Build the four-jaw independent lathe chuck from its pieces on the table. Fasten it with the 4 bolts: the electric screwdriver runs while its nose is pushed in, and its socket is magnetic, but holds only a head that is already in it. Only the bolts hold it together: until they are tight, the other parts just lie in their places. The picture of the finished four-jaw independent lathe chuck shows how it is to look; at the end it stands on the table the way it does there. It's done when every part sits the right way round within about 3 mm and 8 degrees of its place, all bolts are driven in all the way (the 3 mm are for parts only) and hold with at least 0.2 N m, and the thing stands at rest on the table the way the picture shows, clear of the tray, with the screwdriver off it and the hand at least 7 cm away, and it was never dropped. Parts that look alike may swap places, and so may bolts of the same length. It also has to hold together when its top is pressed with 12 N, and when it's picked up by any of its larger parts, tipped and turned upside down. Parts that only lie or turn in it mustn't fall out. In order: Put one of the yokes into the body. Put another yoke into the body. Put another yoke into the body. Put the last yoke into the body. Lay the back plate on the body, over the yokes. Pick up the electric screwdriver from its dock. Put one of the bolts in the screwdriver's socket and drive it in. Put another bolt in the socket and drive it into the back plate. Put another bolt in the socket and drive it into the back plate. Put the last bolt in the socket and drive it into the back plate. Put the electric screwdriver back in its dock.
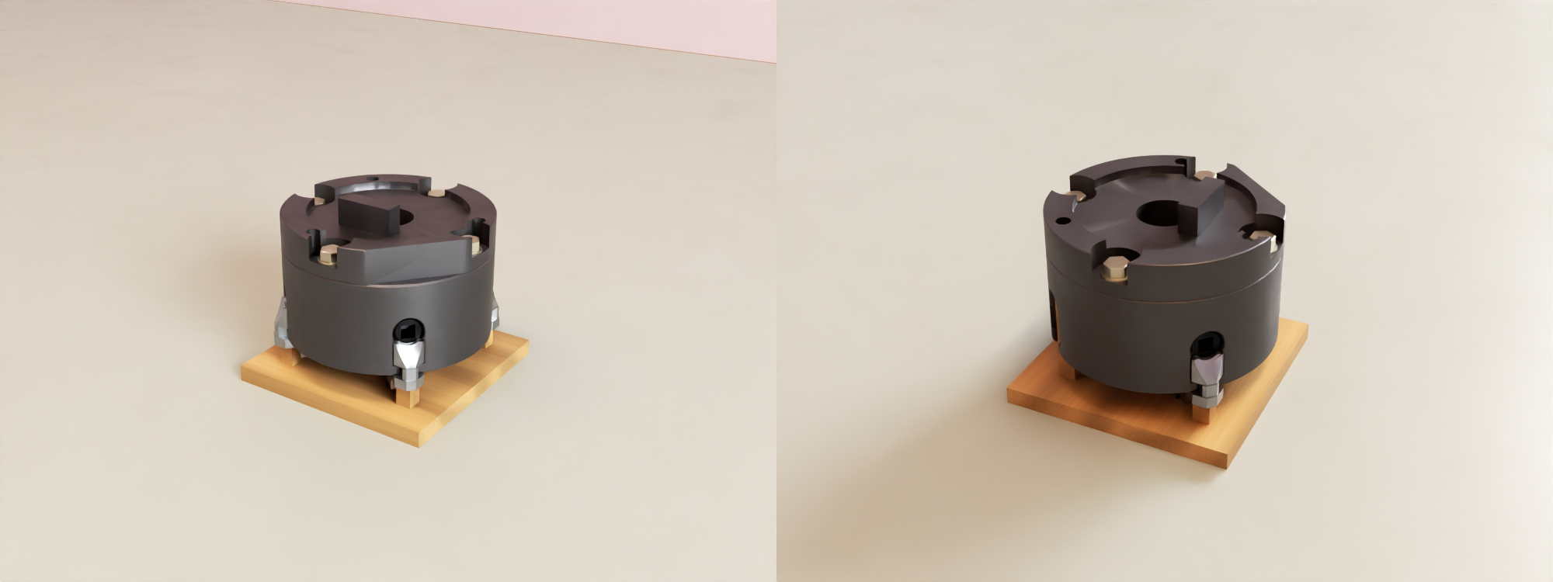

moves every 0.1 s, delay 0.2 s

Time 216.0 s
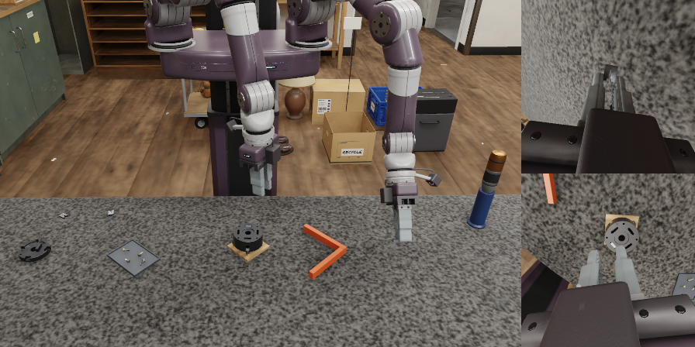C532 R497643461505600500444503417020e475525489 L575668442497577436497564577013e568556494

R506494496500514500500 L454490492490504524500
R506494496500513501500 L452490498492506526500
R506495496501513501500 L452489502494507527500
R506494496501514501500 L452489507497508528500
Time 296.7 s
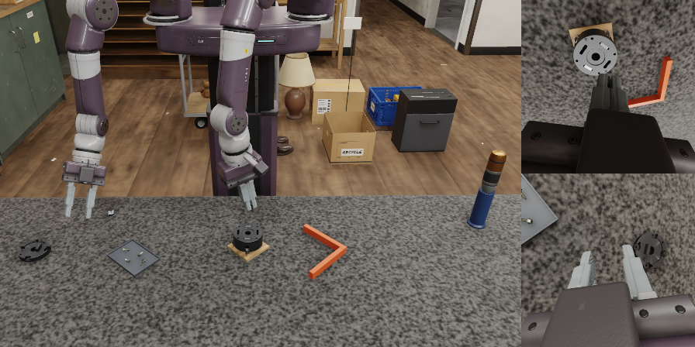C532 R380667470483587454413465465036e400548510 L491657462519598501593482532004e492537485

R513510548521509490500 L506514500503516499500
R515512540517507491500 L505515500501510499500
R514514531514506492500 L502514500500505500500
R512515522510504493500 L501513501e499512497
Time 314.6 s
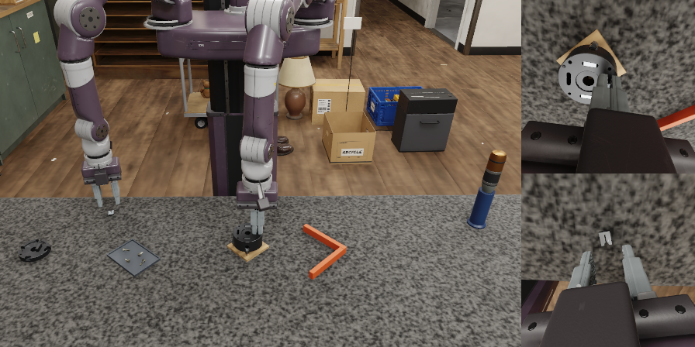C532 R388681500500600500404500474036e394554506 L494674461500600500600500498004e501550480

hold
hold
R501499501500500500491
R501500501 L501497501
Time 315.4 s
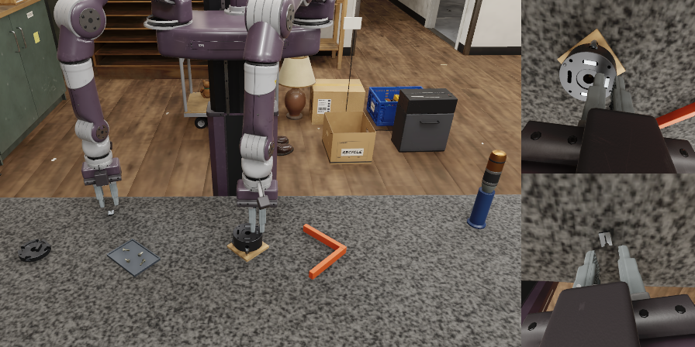C532 R388682500501600500404501474027e393556506 L494671461500600500600500498012e501547480

R501507502 L501479500
R501506501500500500500 L501484500
R501504501 L501490501
hold
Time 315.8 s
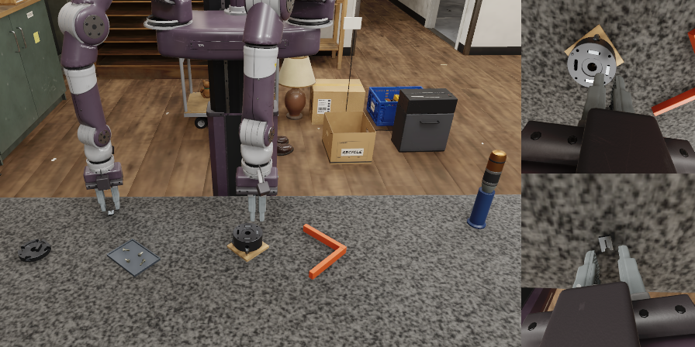C532 R389686500500600500403500474027e394559507 L493663461500600500600500498012e501538480

R501500501 L501498500
hold
hold
R501499501500500500473
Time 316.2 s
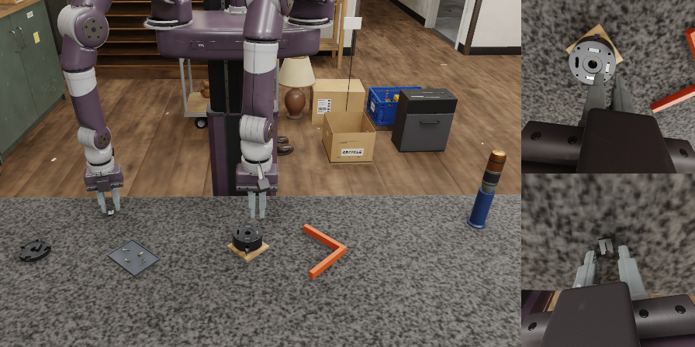C532 R389687500500600500403500474027e394560507 L494662461500600500600500498012e501537480

hold
hold
hold
hold
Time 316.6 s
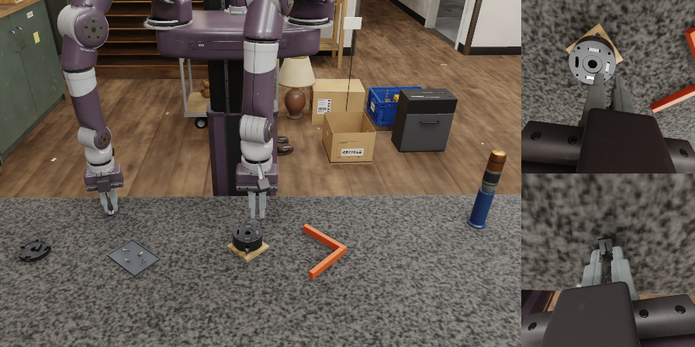C532 R389687500500600500403500474013e394560507 L494662461500600500600500498012e501538480

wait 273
R501497501 L501496501
R501494501 L501492501
R502491500499500500500 L500488502
R502488497498499500500 L499484504500501500508
R502485492496497501500 L498482505
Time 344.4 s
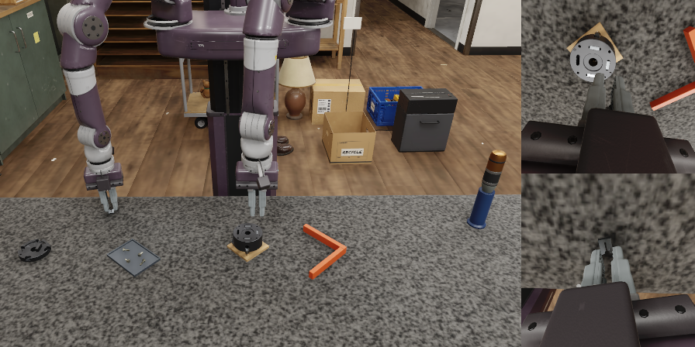C532 R389685500500600500403500474013e394558506 L493659461500600500600500498012e501535480

R502484486493495501500 L497482507500501500500
R503484478489493502500 L496482510500502500500
R505484471485491503500 L495484512501502500500
R510485465482489502500 L494488513501502500500
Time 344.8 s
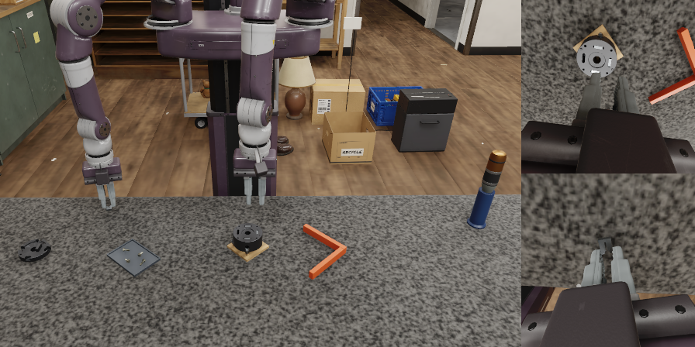C532 R389678493499599489406495468013e393551503 L492651464500600500600500496020e499527482

R517486460479488499500 L493491514500503500500
R525487459477487496500 L492492515500503500500
R532487461477486494500 L491493516500503500500
R537486467478486491500 L491493516500503500500
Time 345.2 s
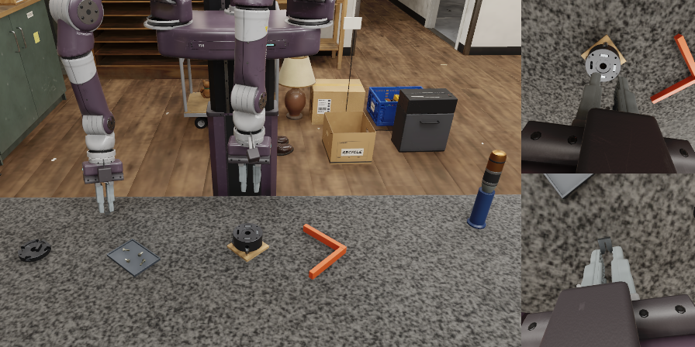C532 R396672476503592461412484455013e395550500 L488647470500600500600500492020e496522485

R540486472479486489500 L492493516501503500500
R543487479481486487500 L492493516501503500500
R545488484482486486500 L492493515500503501500
R546488490484485485500 L492493516500503501500
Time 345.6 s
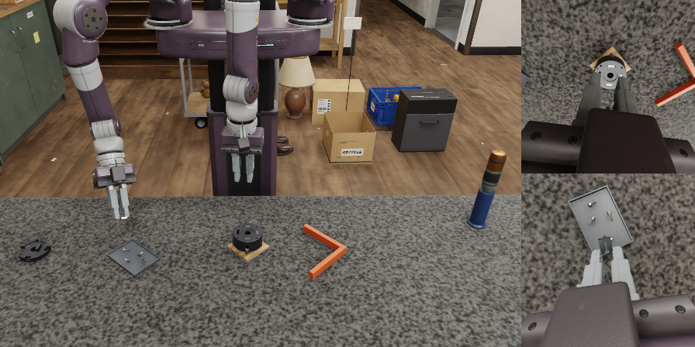C532 R413667464526575439420481443013e397555498 L484644476500600500599500487020e491518489

R546487495486485484500 L492493516500503500500
R545487501487485483500 L492493515500503500500
R544488506489485483500 L492493515500503500500
R542489512491484483500 L491493515500503500500
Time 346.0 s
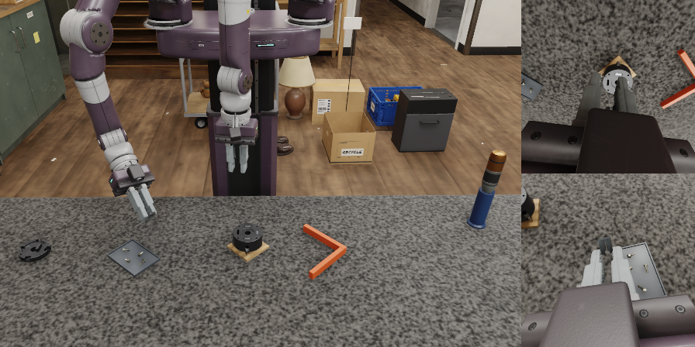C532 R433662460555552434430485430013e400563498 L480641483500600500599500483020e487515493

R539488516492484483500 L491493515501502500500
R537488521493484483500 L491494515501502500500
R534489525495483483500 L491495514500503500500
R530489527496483484500 L491498513
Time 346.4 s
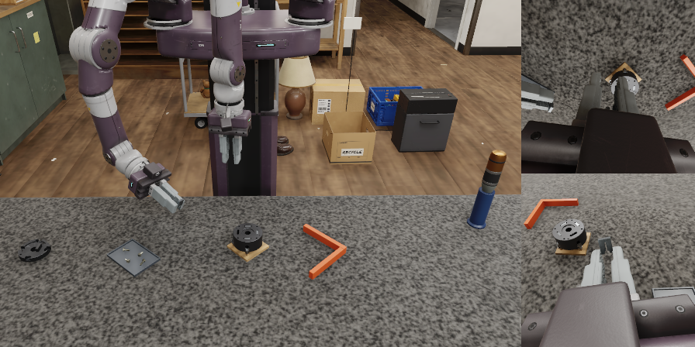C532 R450657467579528446446491417013e403572498 L476638489500600500598500479020e483512497

R526490527497484486500 L490500511500502500500
R521492525499486488500 L489503508
R517493523500488490500 L489505506500501500500
R512494518499490493500 L491507505
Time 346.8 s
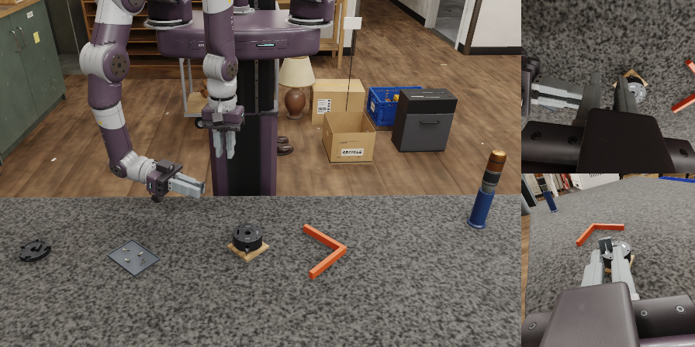C532 R461653478593508465465498406013e406580499 L471639493500600500597500476020e478512501

R508496513499493495500 L493506504
R505497507 L495505503
R502498503500499499500 L497503502
L498501501
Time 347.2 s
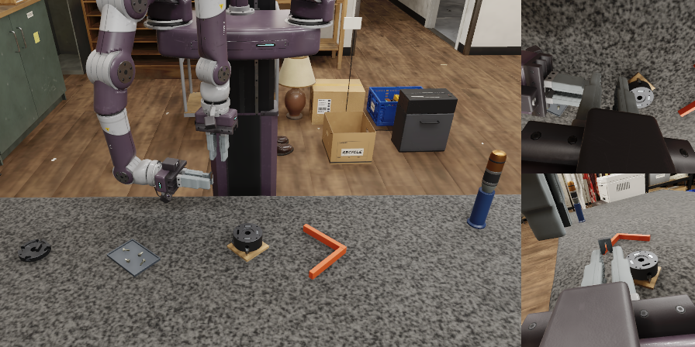C532 R464651483597500475475500403013e408583499 L468642495500600500597500476020e475516502

R501500501
hold
hold
hold
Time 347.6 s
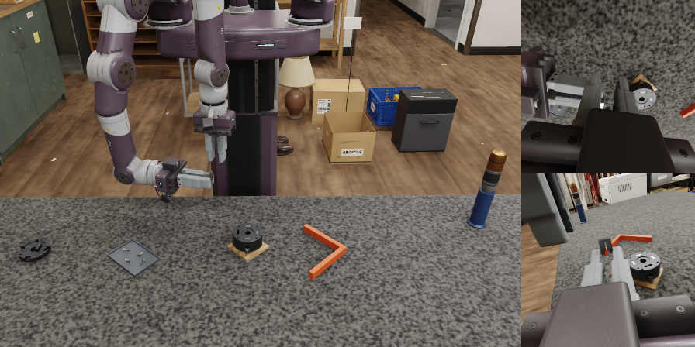C532 R464651483597500476476500403013e408583499 L467642495500600500597500476020e475516502

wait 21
L501500501500500500495
L501500500
L500500497
L499501493
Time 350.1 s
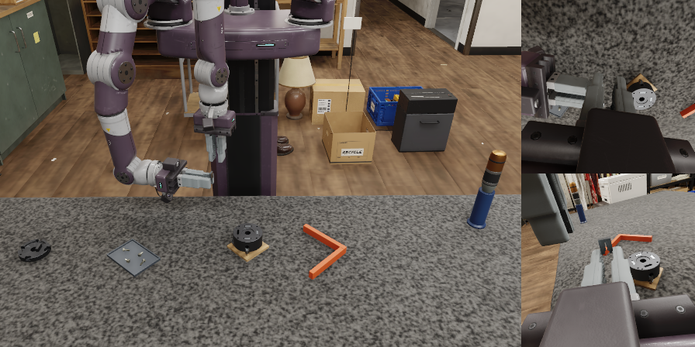C532 R464651483597500476476500403013e408583499 L467643495500600500597500476015e475516502

L498502489
L497503486
L497504485
L497504486
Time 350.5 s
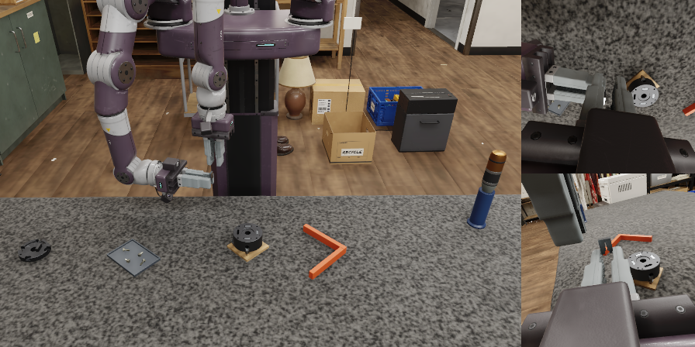C532 R464651483597500476476500403013e408583499 L466644490500600501597500476015e476518500

L498504489
L499503494
L500502497
L500501499
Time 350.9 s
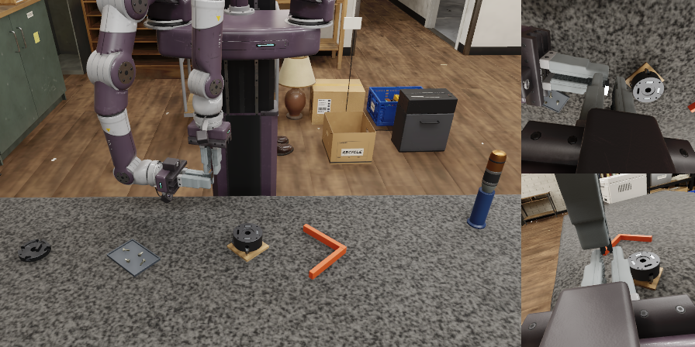C532 R464651483597500476476500403013e408583499 L465646485500600501597500476015e477521498

L501500500
L501500500
hold
hold
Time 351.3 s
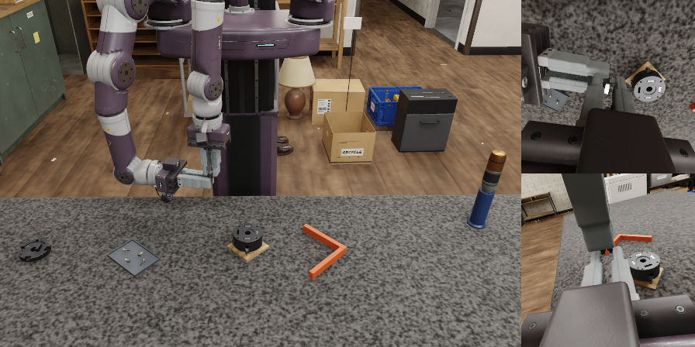C532 R464651483597500476476500403013e408583499 L464646484500600500597500476015e477522497

L501499501500500500485
hold
hold
hold
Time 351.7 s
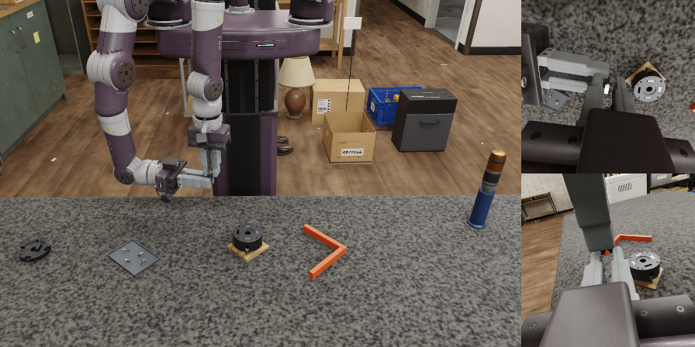C532 R464651483597500476476500403013e408583499 L464646484500600501597500476004e477522497

L501499501
hold
hold
hold
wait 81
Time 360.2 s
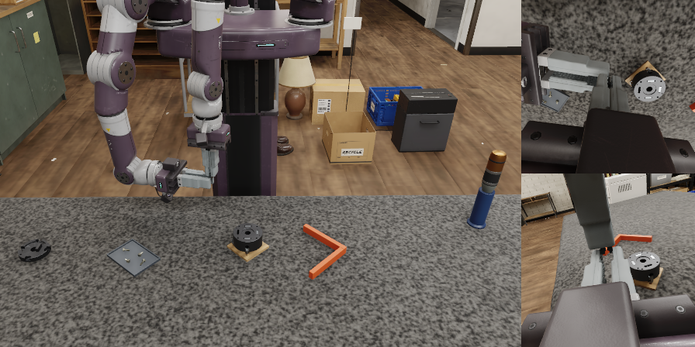C532 R464651483597500476476500403013e408583499 L464646484500600501597500476004e477522497

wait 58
R501499501500500501514
R501499501500500500513
hold
R499499502
R497499502 L502499501
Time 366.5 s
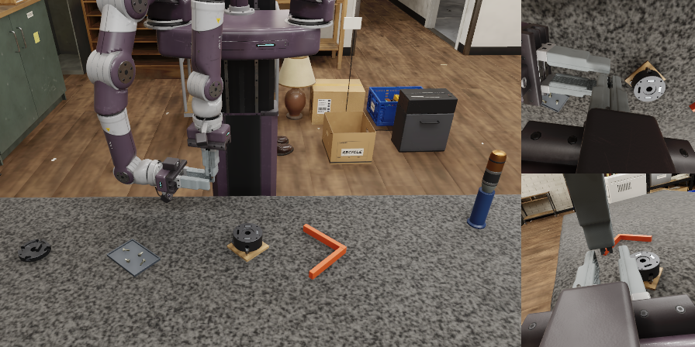C532 R464651483597500476476500403026e408583499 L464646484500600501597500476004e477522497

R493500499500502501500 L503499500500499500500
R487500494499505501500 L504499499500497500500
R481500487499508503500 L505499498499493500500
R475500479499511505540 L507500497499488499500
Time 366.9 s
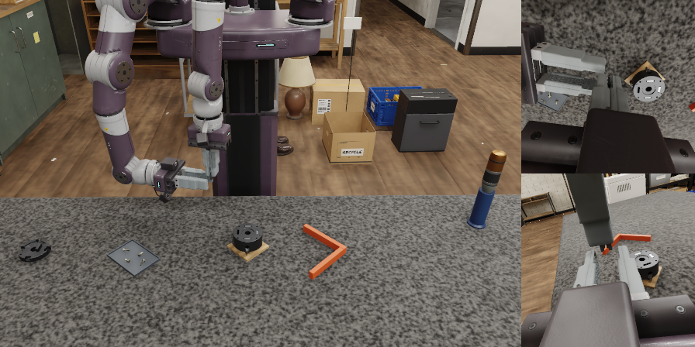C532 R462652483596500473473500404026e405583501 L465646484500600501597500477004e477522497

R468501471499515509540 L507500496500481499500
R461502465500518512540 L507500494500476499500
R456502461501521515528 L507500493499471498500
R452503457503523518500 L507501493498466497500
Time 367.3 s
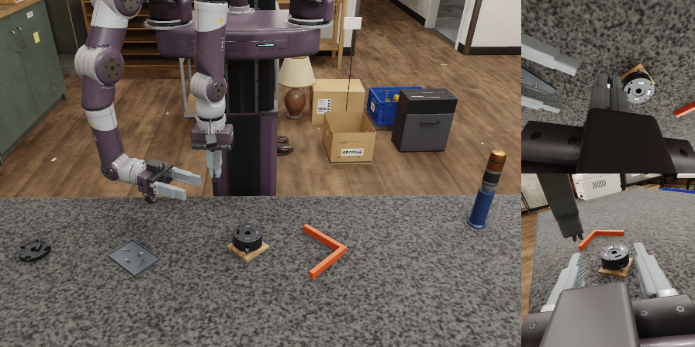C532 R449652472589509455456495411081e398578502 L467647482501600500600499500004e479522495

R448504458506523519500 L507500492498463498500
R442504461508523520500 L507500491498462498500
R438503467510524520500 L506500491498462498500
R435502474511524519500 L506500492497462498500
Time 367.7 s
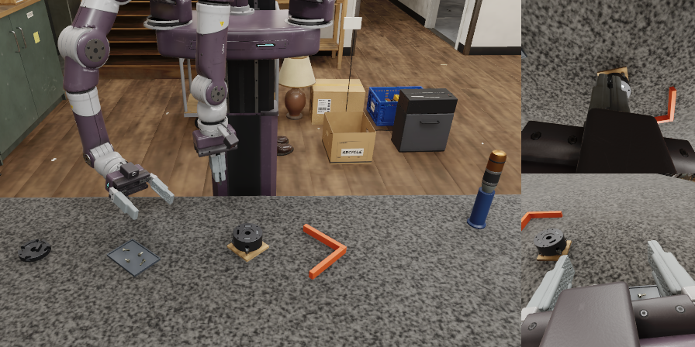C532 R426654453564533431431485429094e393565500 L470647478505600500587496550004e481523494

R433502482512524517500 L507500492497462498500
R432502488514525515500 L507500492497462498500
R433501494515526513500 L507500492496461497500
R436501501516526511500 L506500491496462497500
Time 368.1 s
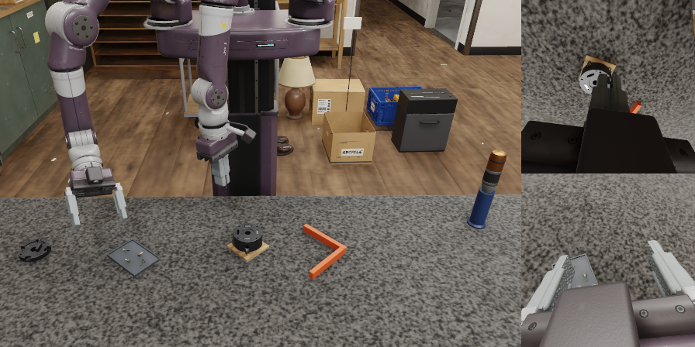C532 R397656443525558422415474453094e391553498 L473648474508600500545496589004e482525493

R439501508517526509500 L506500491495462498500
R444501514518527506500 L506500492495462498500
R455501518518527500500 L506500492495462498500
R467500519518527495500 L506500491495462498500
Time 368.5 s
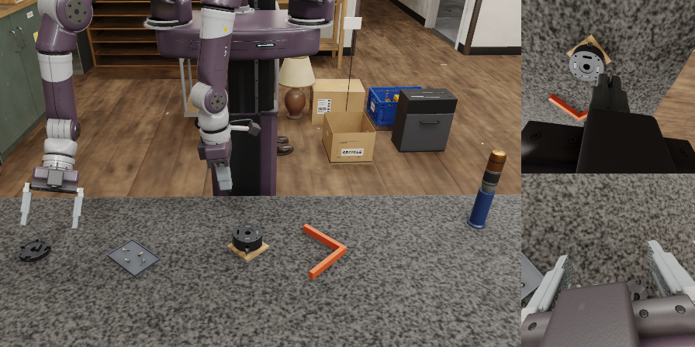C532 R369657444488576436407470481094e390546498 L475648470513599499488502599004e484527492

R475500519517528491500 L507500491494462498500
R482500518516529489500 L507500492493463498500
R486500518515530489500 L507500492493463498500
R487499517514532489500 L506500492493463498500
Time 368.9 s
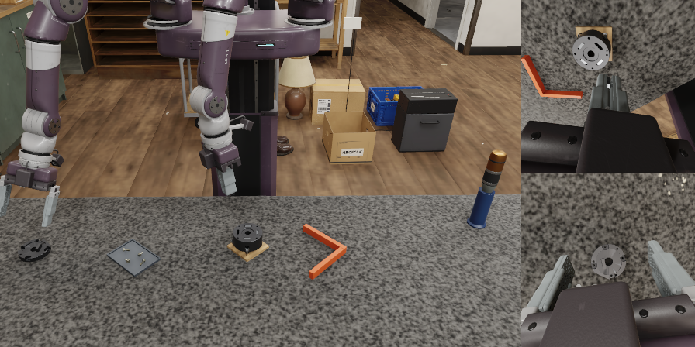C532 R355658452476591465403480514094e389543496 L478648465516599500436511576004e485529490

R490499512513531489500 L506500493494466499500
R499499505510527488500 L505500493494470499500
R506499499506521488500 L504500494495475499500
R509499496503515489500 L504500496496480499500
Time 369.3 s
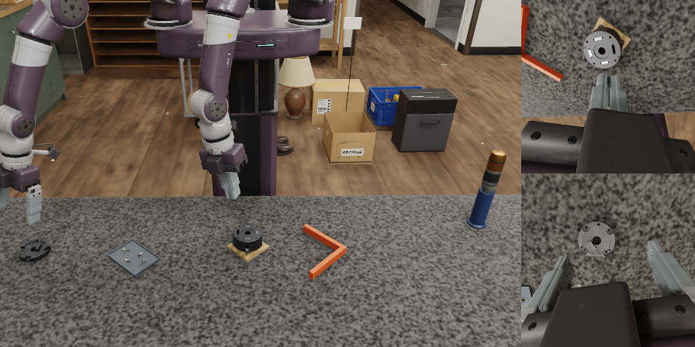C532 R350658457484599494416490554094e388548495 L480649462519598500407518531004e487531489

R508499496501510491500 L504499498497486499500
R506498498500506494500 L502499500498492499500
R504498499 L501499501499497500500
hold
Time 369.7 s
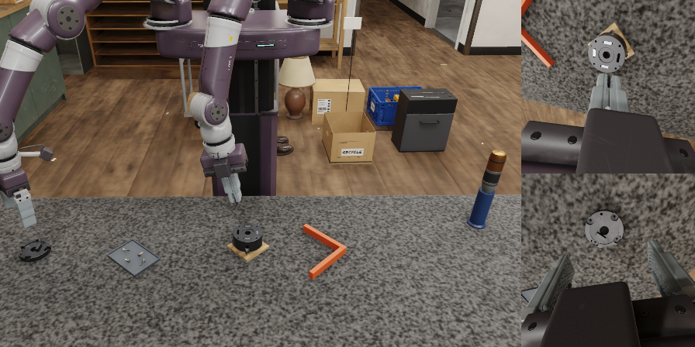C532 R353658456499600500429499570094e386552494 L482649460521598500402521504004e487532489

R501499501500500500500
hold
R501498501
hold
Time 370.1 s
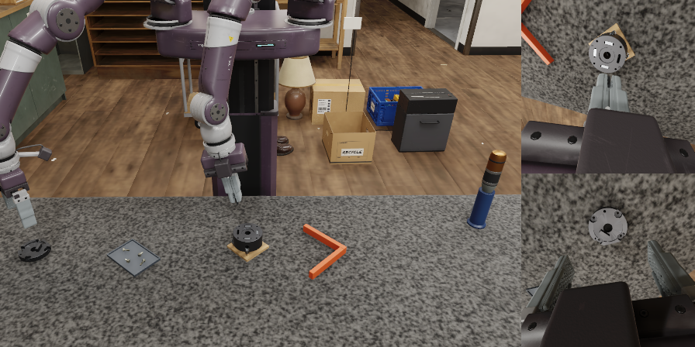C532 R354658455500600500429500571094e386553494 L482649460521598500402521502004e487532489

hold
hold
R501502501 L501502501
R501509501 L501509501
R501516501 L501517501
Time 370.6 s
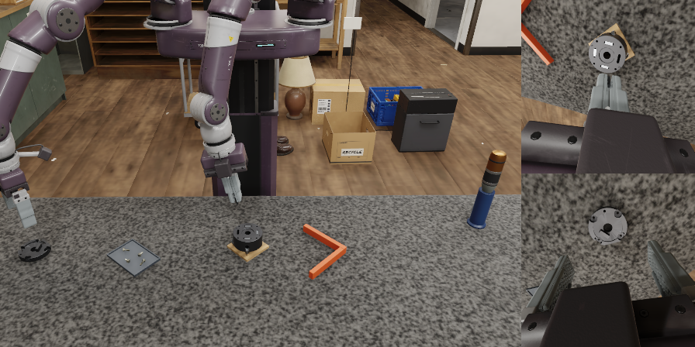C532 R354659455500600500429500571094e386553494 L481649460521598500402521502004e487532489

R501523501 L501523501
R501526501e501530501 L501527501
R501527501e500529500 L501528501
R501525501 L501525501
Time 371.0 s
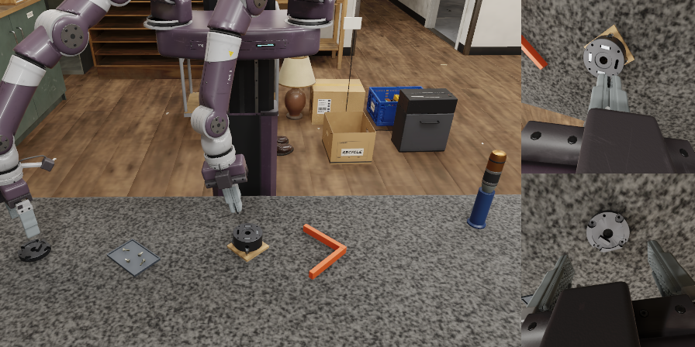C532 R354668455500600501429500571094e387564495 L481660460521598500402521503004e487542488

R501519501e500522500 L501519501
R501512501 L501513501
R502505502
R501499501
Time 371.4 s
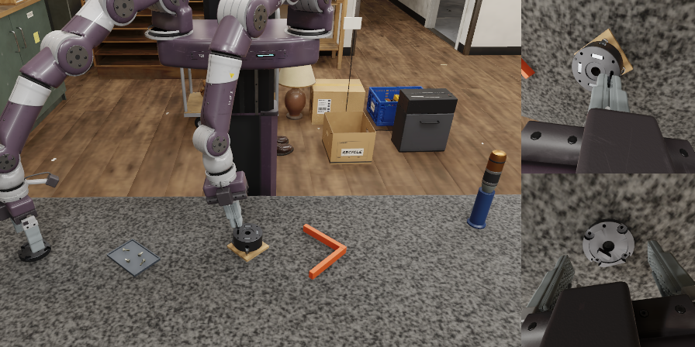C532 R354678455500600501429500571094e387573495 L482669460521598500402521503004e487552488

hold
hold
hold
hold
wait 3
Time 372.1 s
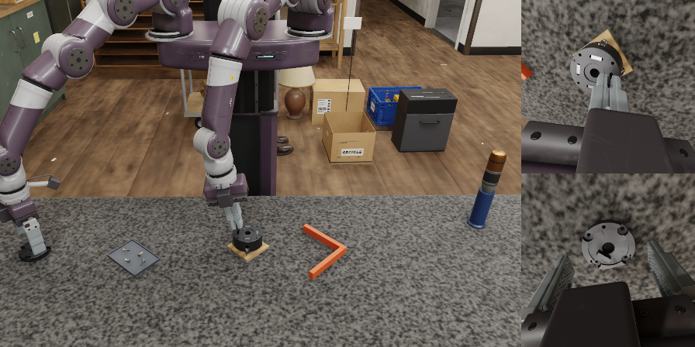C532 R354678455500600500429500571094e387573495 L482669460521598500402521503004e487552488

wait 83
L500501501
L500503502499499500500
L500504502
L501503501
L501503501
L501503501
